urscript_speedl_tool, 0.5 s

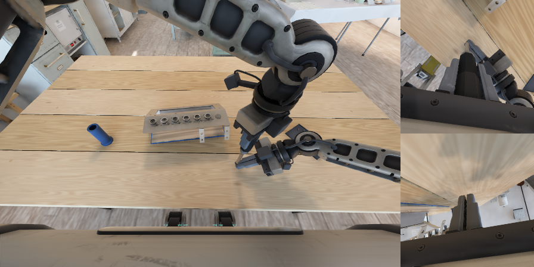R 138 457 184, -81 59 -7, 8 0 -100, 2. L 126 294 185, 0 100 0, 83 0 57, 28. Base. Head 0 55. Camera 491, 0 82 57, 100 0 0

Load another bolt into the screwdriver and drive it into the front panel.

speedl(in_tool([0.000, 0.000, 0.000, 0.00, 0.00, 0.00]), a=5) # right
rq_move(254) # right
speedl(in_tool([-0.002, -0.001, 0.010, 0.00, 0.00, 0.00]), a=5) # left
rq_move(254) # left
set_base([0.000, 0.000, 0.000])
set_head([0.00, 0.00])
